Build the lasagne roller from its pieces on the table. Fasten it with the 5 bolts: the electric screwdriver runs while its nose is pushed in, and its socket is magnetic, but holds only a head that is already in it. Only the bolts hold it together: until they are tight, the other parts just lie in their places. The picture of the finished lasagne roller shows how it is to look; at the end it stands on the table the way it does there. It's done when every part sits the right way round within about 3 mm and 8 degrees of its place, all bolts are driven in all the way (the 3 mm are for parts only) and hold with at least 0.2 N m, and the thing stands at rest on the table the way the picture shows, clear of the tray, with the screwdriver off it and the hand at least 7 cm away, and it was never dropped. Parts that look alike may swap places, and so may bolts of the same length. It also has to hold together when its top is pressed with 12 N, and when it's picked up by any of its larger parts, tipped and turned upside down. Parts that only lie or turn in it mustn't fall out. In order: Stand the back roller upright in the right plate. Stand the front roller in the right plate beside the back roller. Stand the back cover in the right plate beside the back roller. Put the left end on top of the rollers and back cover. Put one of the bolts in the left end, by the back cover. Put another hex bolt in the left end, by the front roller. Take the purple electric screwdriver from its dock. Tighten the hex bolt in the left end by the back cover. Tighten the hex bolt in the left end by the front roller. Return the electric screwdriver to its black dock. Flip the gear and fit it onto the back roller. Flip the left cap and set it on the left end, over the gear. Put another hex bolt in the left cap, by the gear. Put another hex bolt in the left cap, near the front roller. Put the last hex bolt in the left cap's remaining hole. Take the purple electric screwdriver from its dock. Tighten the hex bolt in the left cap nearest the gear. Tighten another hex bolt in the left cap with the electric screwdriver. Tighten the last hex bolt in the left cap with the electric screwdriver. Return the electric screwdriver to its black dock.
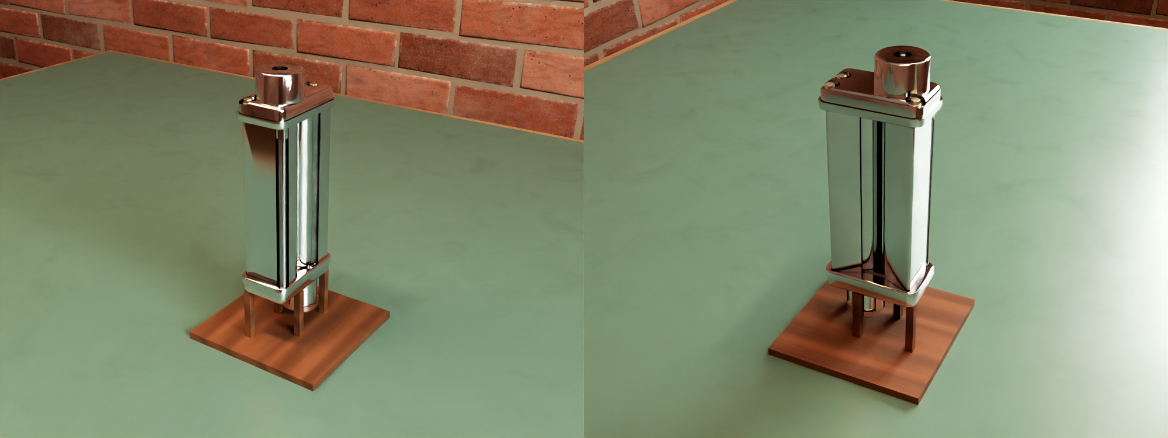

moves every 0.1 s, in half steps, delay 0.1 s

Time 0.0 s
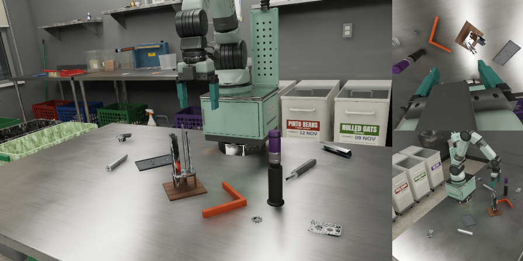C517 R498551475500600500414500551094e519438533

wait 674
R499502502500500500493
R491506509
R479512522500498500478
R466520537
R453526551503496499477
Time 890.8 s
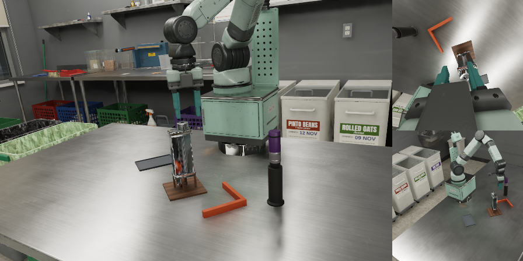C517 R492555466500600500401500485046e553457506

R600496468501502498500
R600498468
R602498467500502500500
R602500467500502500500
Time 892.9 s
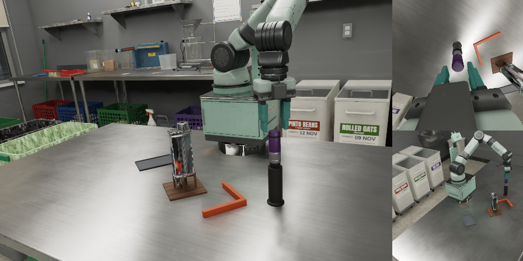C517 R546564448500600500401500488046e582468512

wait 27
R500502500
R500514500
R500528500
R500542500
R498550499
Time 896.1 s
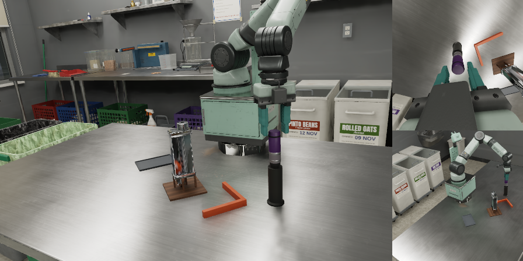C517 R546568448500600500401500488046e582470511

R500550500
R500546500
R502536501
R500526500
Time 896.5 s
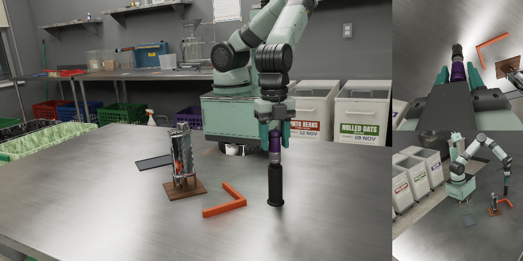C517 R546578448499600500401500488046e583475507

R500516500
R500512500
R500508500
hold
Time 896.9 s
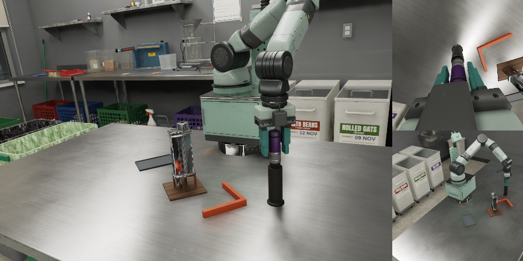C517 R546581448500600500401500488046e583477505

hold
R500500500498500499460
R500500500500500500460
R500500500500500500460
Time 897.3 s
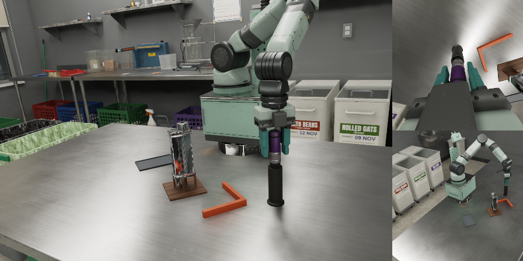C517 R546581448500600499401500488046e583477505

hold
R500500500500500500490
R500500500500500500490
R500500500500500500490
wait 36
R499492502
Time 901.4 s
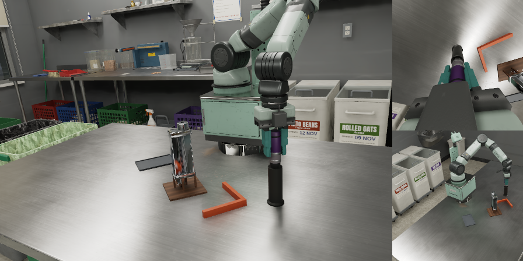C517 R546581448500600500401500488032e583477505

R499482502
R499464502
R500444500
R499428497
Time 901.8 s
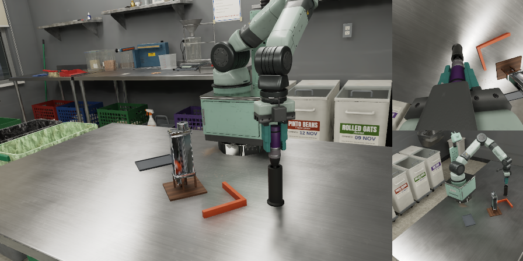C517 R546577448500600500401500488032e583475507

R502418496
R499414497
R498410499
R496418500
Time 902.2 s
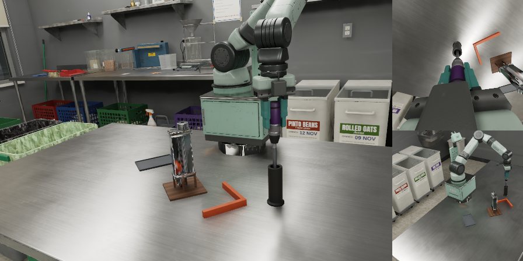C517 R546560448500600500401500488032e582468513

R493426501
R478444505500502500500
R458456510500506500500
R436468520501508498500
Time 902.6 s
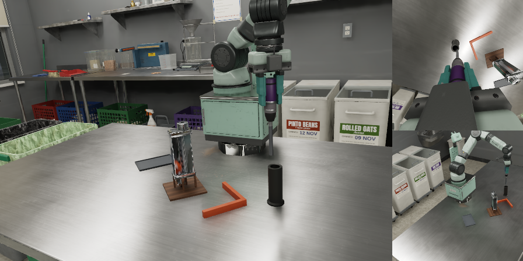C517 R543546449500600500401500489032e579461517

R418468527500510500500
R407466531500512500500
R408466534500512500500
R410464539500512500500
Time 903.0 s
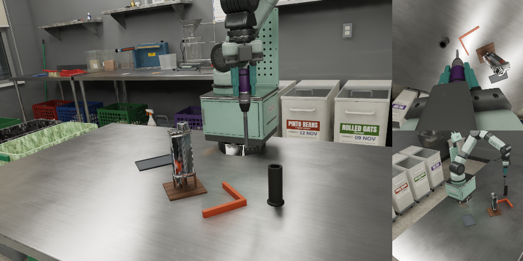C517 R526539455500600500400500497032e572456518

R412462544502512501500e459472508
R412462551502514501500
R413462553500514500500
R421462555500512500500
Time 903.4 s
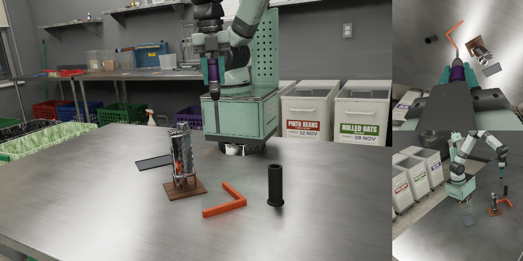C517 R508532464500600500400500506032e564451519

R428466553502510501500
R442472546502510501500
R454476539500508500500e476484515
R467482529500506500500
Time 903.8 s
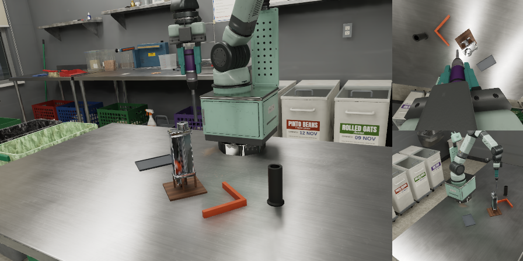C517 R494525475500600500401500514032e557447522

R475490522500504500500
R485500513
R493508506
R498512499
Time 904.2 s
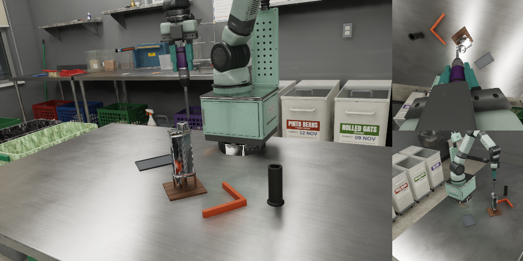C517 R489524479501600500401501516032e554445523

R501510498
R501506498
R500502500
hold
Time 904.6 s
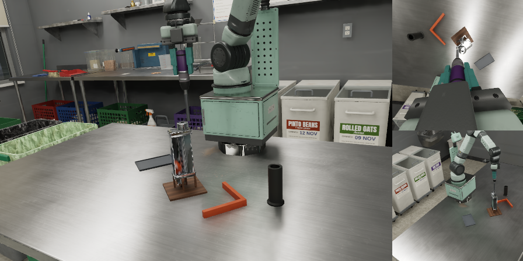C517 R489526479500600500401500516032e554445522

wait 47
R500500500
R500502500
R501506498499502502500
R501508498
R500508500
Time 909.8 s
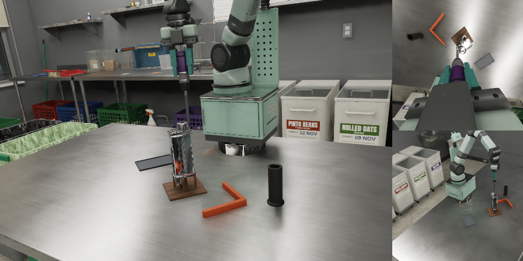C517 R489527479500600500401500517032e554446522

R500508500
R500508500
R500510500
R498510499
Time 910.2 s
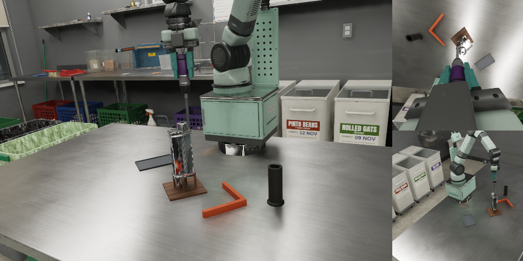C517 R489529479500600500401500517032e554446521

R498510499
R500508500
R500510500
R500508500
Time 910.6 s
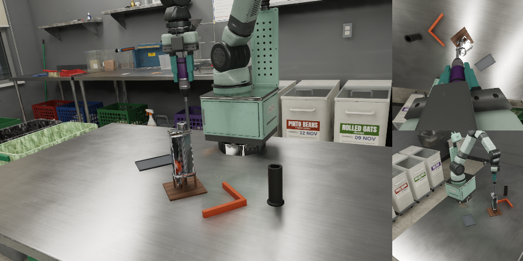C517 R489531478500600500401500517032e554447520

R500498500
hold
hold
hold
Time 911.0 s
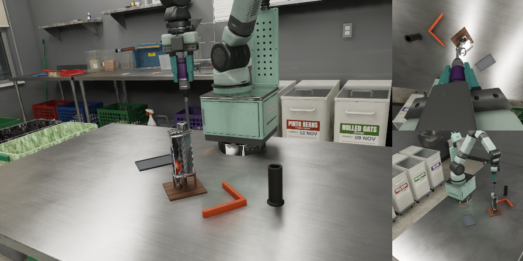C517 R489531478500600500401500517032e554447520

hold
hold
hold
R500502500
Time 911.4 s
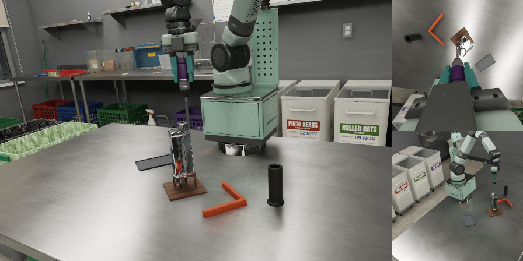C517 R489532478500600500401500517032e554447520

R500504500
R502506501
hold
hold
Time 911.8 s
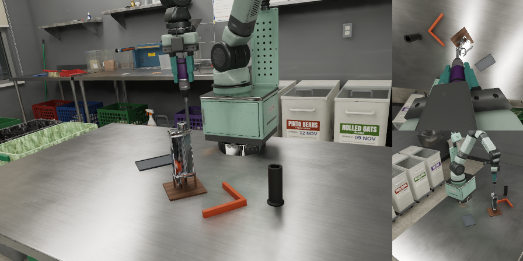C517 R489532478500600500401500517032e554447520

R500506500
hold
hold
hold
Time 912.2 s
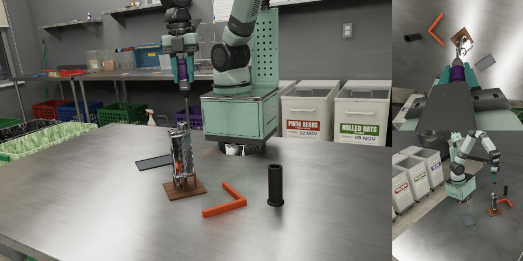C517 R489532478500600500401500517032e554447520

hold
R500506500
hold
R500506500
